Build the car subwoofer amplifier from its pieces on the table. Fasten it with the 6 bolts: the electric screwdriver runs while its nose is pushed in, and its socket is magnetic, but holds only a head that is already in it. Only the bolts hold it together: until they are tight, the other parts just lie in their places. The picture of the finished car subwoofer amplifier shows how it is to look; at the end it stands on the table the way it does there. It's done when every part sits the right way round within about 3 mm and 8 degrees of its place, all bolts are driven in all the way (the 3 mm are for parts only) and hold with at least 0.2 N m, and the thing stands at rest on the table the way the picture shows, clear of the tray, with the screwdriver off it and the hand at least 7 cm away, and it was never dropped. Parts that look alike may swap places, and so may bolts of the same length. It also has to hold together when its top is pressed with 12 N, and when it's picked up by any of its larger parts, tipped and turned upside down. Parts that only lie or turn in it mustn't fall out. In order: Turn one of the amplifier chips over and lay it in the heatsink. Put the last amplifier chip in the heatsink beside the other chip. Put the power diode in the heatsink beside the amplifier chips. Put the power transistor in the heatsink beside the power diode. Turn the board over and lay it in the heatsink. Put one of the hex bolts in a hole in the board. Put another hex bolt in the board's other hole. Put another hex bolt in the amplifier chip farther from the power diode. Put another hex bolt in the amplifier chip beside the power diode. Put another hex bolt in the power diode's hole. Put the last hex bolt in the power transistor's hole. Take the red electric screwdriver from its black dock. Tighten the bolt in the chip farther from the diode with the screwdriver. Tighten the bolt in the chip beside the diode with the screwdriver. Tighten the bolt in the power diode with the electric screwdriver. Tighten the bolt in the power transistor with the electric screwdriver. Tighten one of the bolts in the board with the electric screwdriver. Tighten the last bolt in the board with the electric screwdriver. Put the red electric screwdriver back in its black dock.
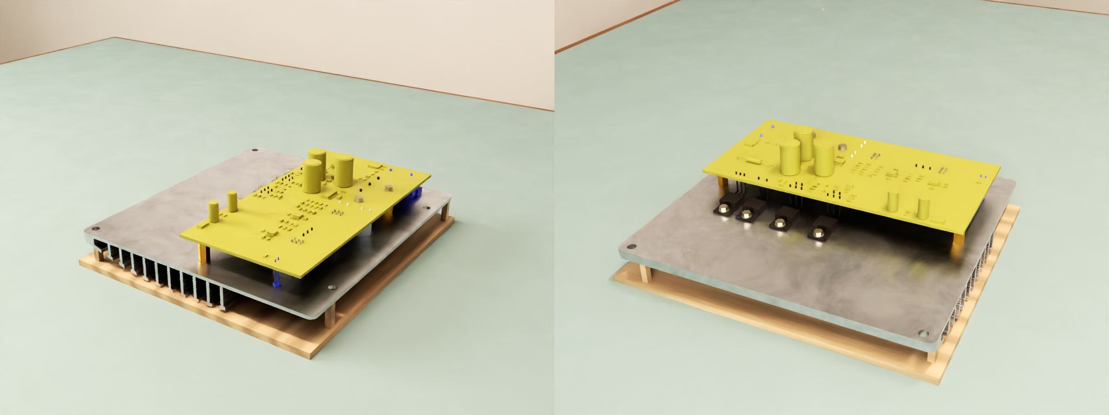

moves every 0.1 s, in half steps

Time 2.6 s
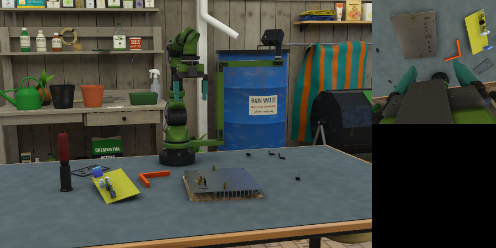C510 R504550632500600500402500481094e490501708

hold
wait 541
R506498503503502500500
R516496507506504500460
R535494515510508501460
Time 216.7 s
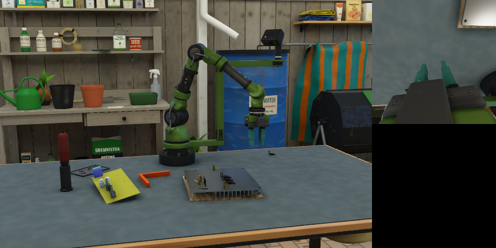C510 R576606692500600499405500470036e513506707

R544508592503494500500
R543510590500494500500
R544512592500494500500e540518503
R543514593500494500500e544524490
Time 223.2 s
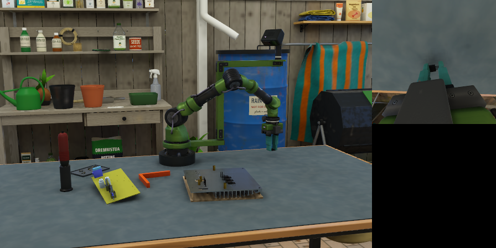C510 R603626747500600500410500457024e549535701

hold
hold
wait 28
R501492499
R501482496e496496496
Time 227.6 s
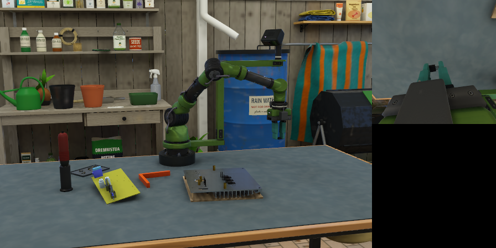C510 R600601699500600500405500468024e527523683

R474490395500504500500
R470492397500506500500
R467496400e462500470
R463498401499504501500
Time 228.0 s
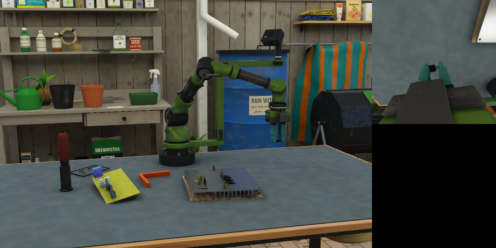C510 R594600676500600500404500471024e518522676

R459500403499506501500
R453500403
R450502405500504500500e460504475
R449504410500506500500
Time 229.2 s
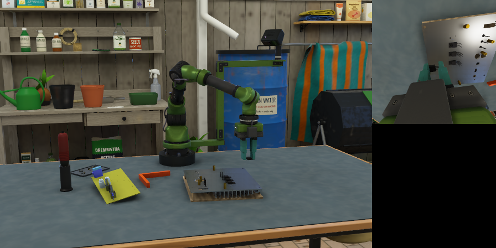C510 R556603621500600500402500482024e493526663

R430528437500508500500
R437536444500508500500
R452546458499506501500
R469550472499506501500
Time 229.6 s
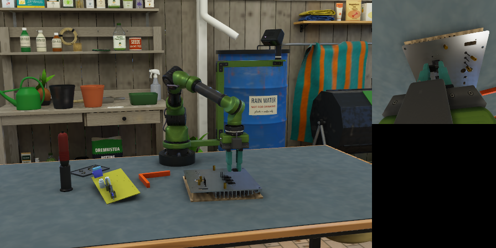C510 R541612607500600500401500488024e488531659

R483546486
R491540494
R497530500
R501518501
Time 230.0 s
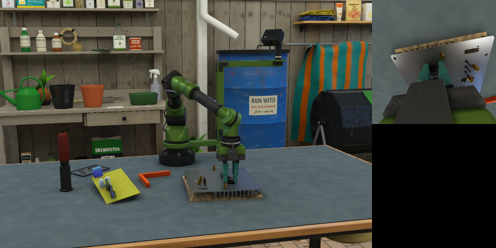C510 R538620605499600500401499489024e487534657

R503508503
hold
hold
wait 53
R499502499
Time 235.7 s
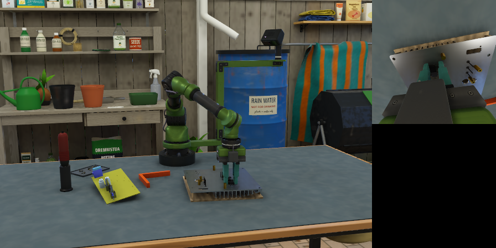C510 R538621606499600500401499489024e487535656

R497502497501498499500
R499504499e491508494
R500506500
R500508500
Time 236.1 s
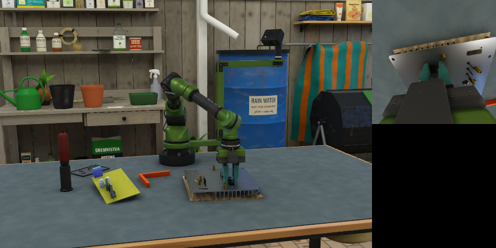C510 R538622606500600500401500488024e486536656

R500506500
R501504501
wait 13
R501502501500500500509
hold
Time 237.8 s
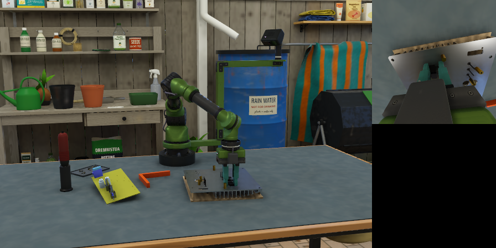C510 R538623606500600500401500489024e486536655

hold
hold
hold
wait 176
R500496500
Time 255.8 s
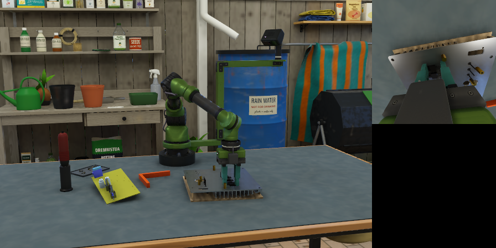C510 R538623606500600500401500489033e486536655

R501490501
R501480501
R500470500500498500500
R494462500503494500500
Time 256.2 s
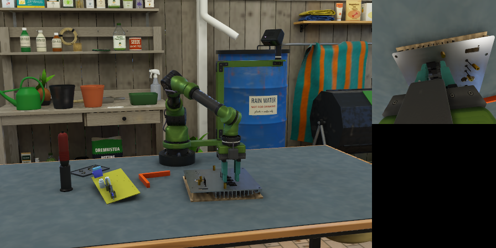C510 R538619606500600500401500488033e486534657

R490458499506490500500
R482464499507482501500
R472474503510476501500
R460480506513472501500
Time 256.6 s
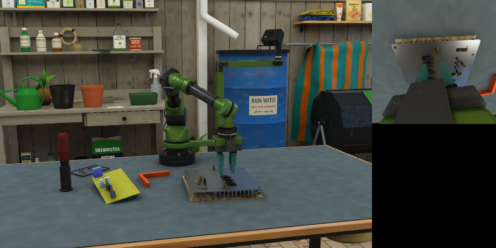C510 R534611606499600506403500476033e485532658

R452486509514468503500
R443490509516466504500
R439494507516466504500e479504499
R435496509514466506500
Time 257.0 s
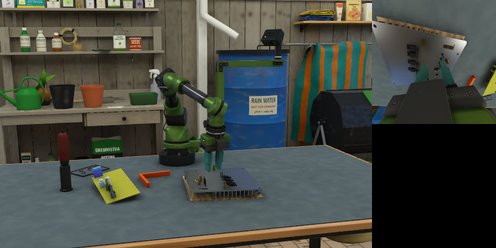C510 R523609608494599516412502453033e481532659

R434498510513466507500
R429496509514466508500
R427496509514466508500
R424494509513466510500
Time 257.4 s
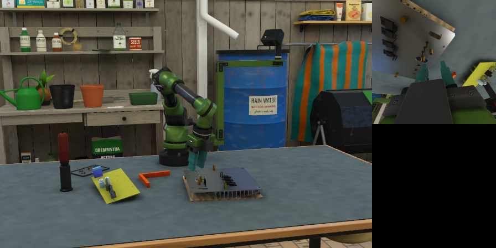C510 R505608610482596524429504430033e477531660

R424494512511466511500
R424494512511466511500e482490513
R421498509511466511500
R421500506510468513500
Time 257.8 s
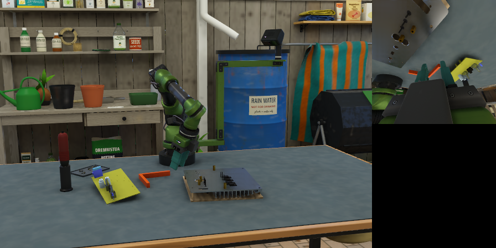C510 R490607612470592525446505416033e474528663

R421500506507468513500
R421500509507466513500
R421500512509466514500
R421504512509466514500e479486521
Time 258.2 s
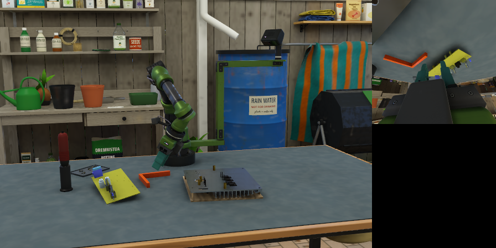C510 R471607615453586520471507405033e471525667

R424506509506466514500
R425506507503466514500
R427504509503466514500
R429506509503468514500
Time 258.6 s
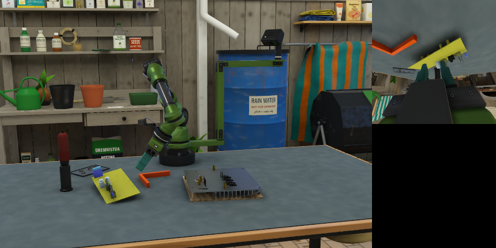C510 R454608616441580509496508400033e467521672

R434510510501468516500
R436512510500466517500e482488524
R438514509500466517500
R442516507499466516500
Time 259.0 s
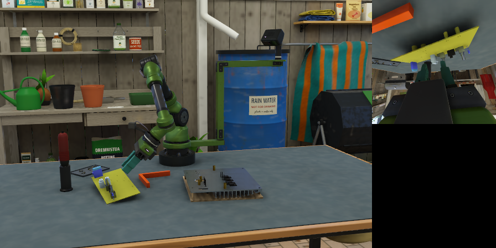C510 R442611618432573495517510402033e463518677

R448518507497468514500
R458518506497472511500
R470518504497476511500
R482514502497482508500
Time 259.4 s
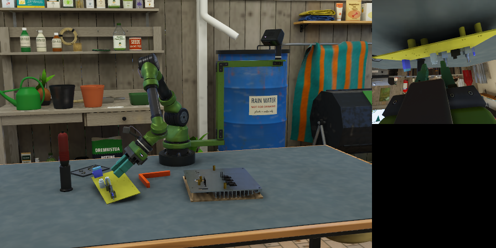C510 R432615620428565477539511408033e461517680

R492510500499488504500
R496504501500494503500
R499502501
R500500500500500500500
hold
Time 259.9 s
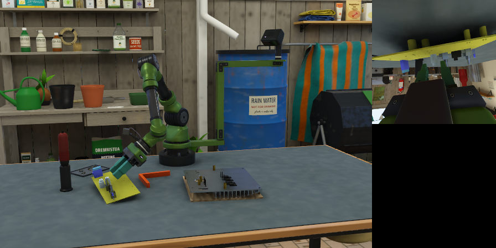C510 R431616620428564474542511410033e461517680

hold
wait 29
R499502499500500500492
R494506494
R489512494
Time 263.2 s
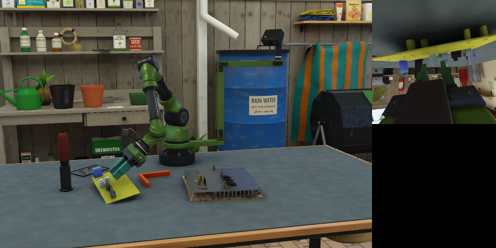C510 R430617619428564474542511410033e460518680

R484518496
R482518496
R482516493
R482514493e482514493
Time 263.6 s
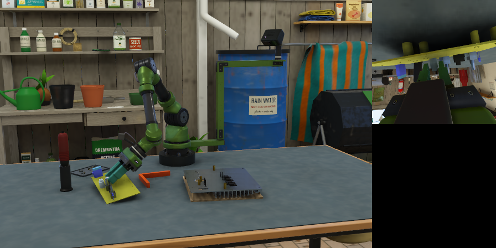C510 R426621618428564474542511410025e458521677

R487510496
R493506499
hold
hold
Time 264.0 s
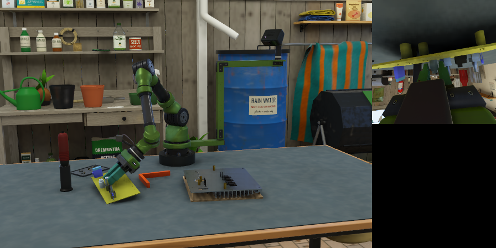C510 R425622617428564474542511410025e456522677

R500500500500502500475
hold
hold
hold
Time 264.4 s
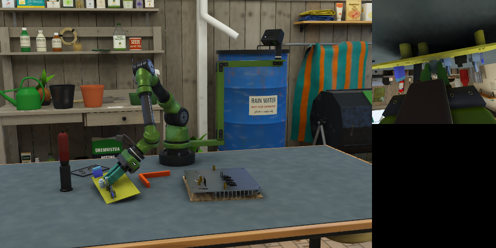C510 R425622617428564475541511410019e456522677

hold
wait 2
R500496500
R500490500
R499478499
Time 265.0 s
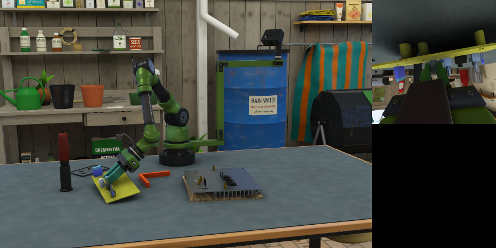C510 R425621617428564475541511410019e456522677

R499470499
R500474500
R503480500
hold
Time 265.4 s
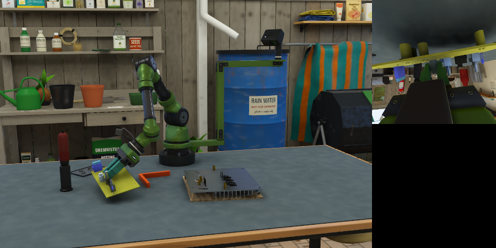C510 R425616617428564475541511410019e458519680

hold
R500498500
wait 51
R500498500501502499500
R500498500501504499500
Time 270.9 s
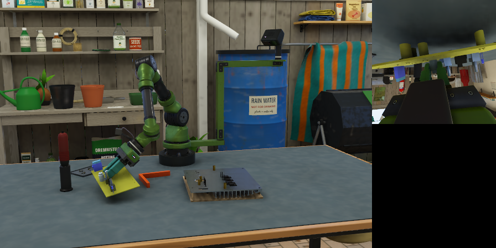C510 R425616617428565476540511409019e458518680

R500498500501510496500
R503496500501516493500
R506492497501524490500
R507490496503530489500
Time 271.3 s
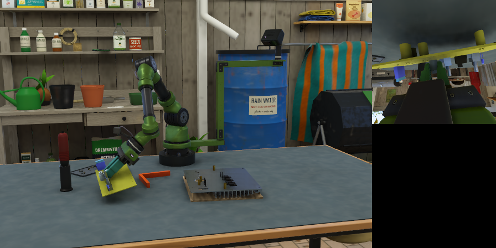C510 R425615617429569485530511405019e458519679

R510492496504532487500
R510494496501532487500
R511494494500532486500e490518484
R513494496500534486500
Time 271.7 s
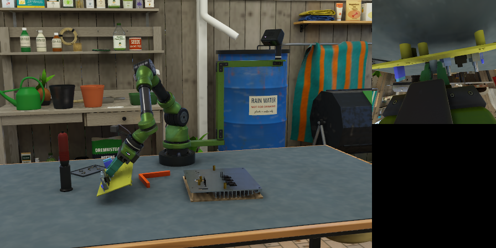C510 R428613616436577505504510401019e458523675

R511494497500534486500
R513494496499532487500
R513494493497532486500
R514496491496534487500
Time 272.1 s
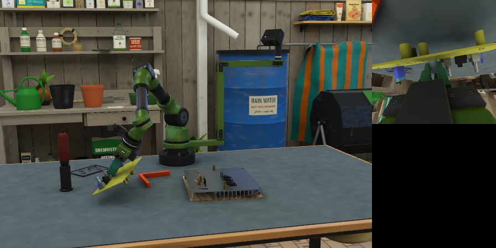C510 R431612615448583519480510403019e457526672

R514496491496534487500
R516496493496534487500
R516496493493534487500
R516496493493532487500
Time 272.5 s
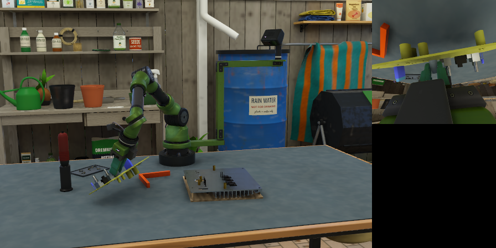C510 R434612613462588527456509411019e456530669

R514494491493532487500
R514496491491534489500e486516494
R514496491491534489500
R516494493490534490500
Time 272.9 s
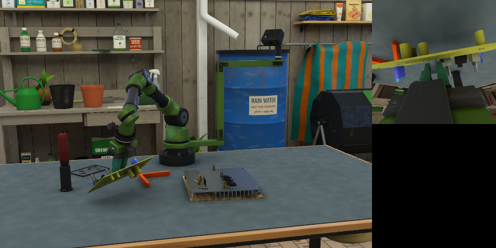C510 R437611611478593530436509424019e453532668

R517496491490532490500
R517498491490532490500
R517498491489534492500
R517498491487534493500
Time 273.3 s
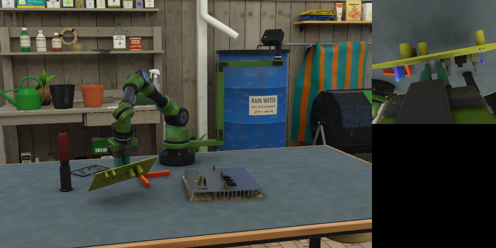C510 R441611610490596527421508440019e451533669

R517498491487534493500
R516496493489534494500
R516496493487532496500
R517498491486532494500
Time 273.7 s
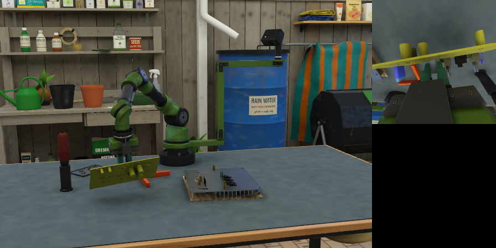C510 R445611608500598517407507464019e450531672

R520498491487534496500
R517496491486534497500e509480514
R518496490486532497500e518472515
R517496491486532497500
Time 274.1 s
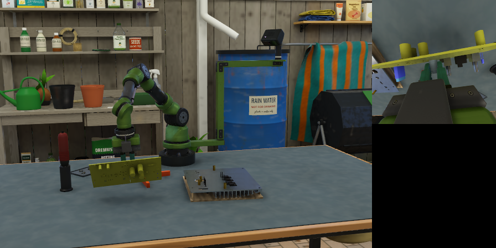C510 R449610606506600506401507488019e451527675

R518498493486534500500
R518500493486534500500e523472514
R517498491486532503500
R516498490486534503500
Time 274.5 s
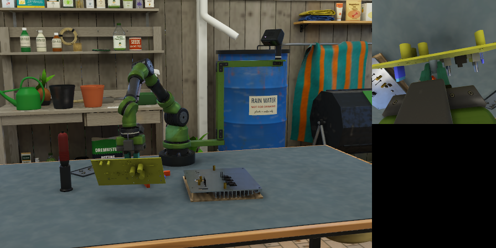C510 R452610604505600494401505513019e455522678

R517500491486534503500
R518500493487532504500
R518498493487532504500
R517498491486534506500
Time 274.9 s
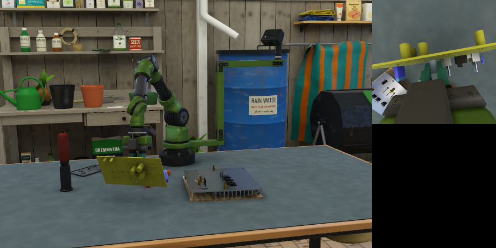C510 R456611602499599483407505537019e460518680

R516500493487534507500
R517498491487534507500
R517500491489534509500
R517500491489532509500
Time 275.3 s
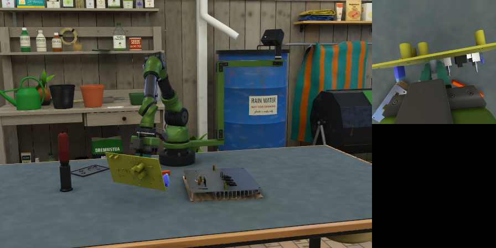C510 R460611600488596476419504559019e468515680

R518500493489532509500
R517500494490534510500
R517500494492534511500
R517500491492534511500
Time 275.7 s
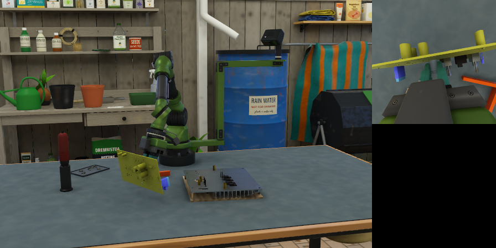C510 R464611599474593474436503577019e477514678

R517502491492534511500
R517504491493534513500
R517504491493534513500
R517504491494534514500
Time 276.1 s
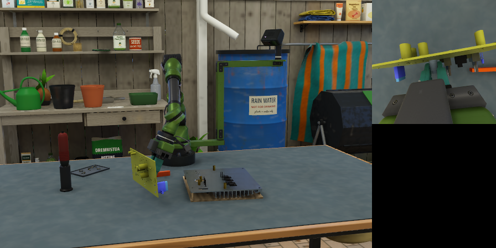C510 R467612597459589478458503591019e486516674

R516504493494534514500
R514504494497532514500
R513504493497532514500
R513504493497534514500
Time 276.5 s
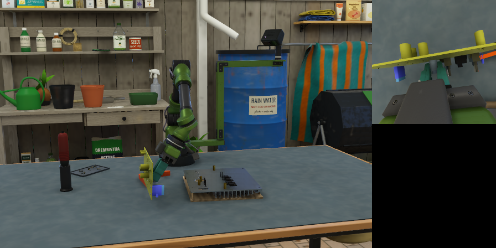C510 R470614596446583488482502598019e494522668

R511506494500534514500e525538466
R513508496500532514500
R511508494500532514500
R511508494500532514500
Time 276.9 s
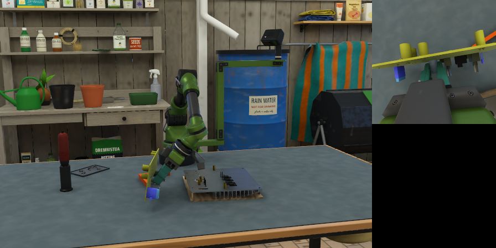C510 R473615594437577504508502600019e500531660

R508508494503532514500
R507510496503532514500
R506516497503528511500
R504520499503522508500
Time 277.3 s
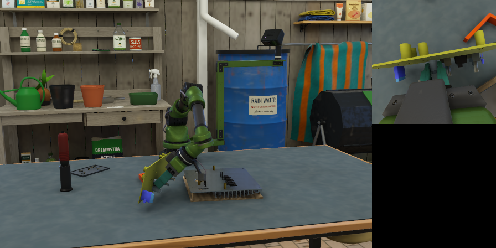C510 R474618594433571521530501595019e505544653

R501520499503516506500
R500520497501510504500
R499516499501504504500
R500510500
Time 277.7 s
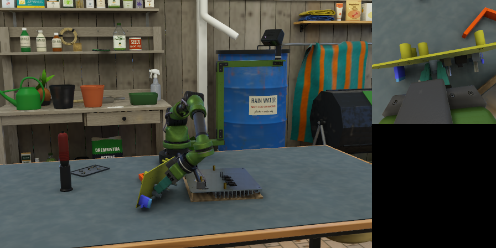C510 R474622593432569526536501593019e506552650

R500504500500500500500
R500504500
R500504500
R500504500
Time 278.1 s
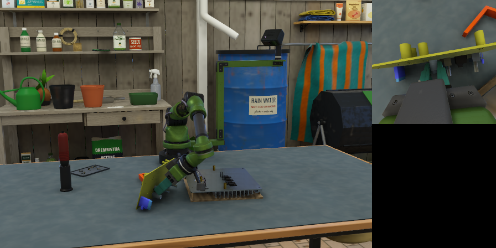C510 R474624593432569526536501593019e506553650

R499504501
R499506501
R500504500
R501504499
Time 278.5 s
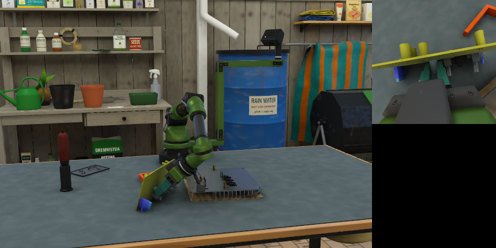C510 R474625594432569526536501593019e506553649

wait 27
R500502500500500500500
hold
hold
hold
hold
hold
hold
hold
hold
hold
hold
hold
hold
hold
hold
hold
hold
hold
hold
hold
hold
hold
hold
hold
hold
R500502500500500500515
R500504500500500500509
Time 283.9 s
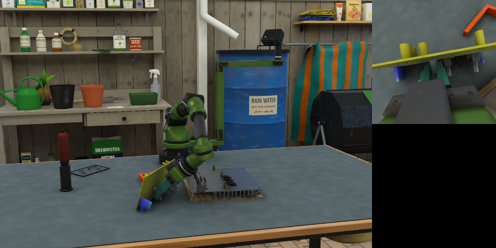C510 R474625593432568526537501593019e506554649

hold
hold
hold
R499500499
hold
